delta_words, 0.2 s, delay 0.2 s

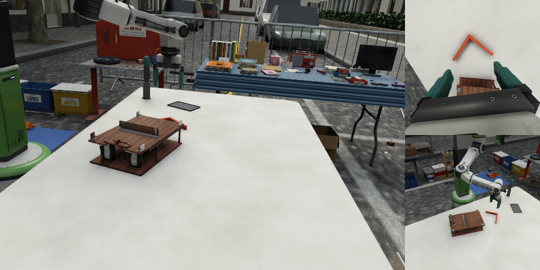R -122 321 1379, 0 100 0, 100 0 -8, 94. Base. Camera 1266, 2 36 93, 100 -7 0

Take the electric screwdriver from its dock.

R left 29 up 17 away 85 ccw 8 B500500500
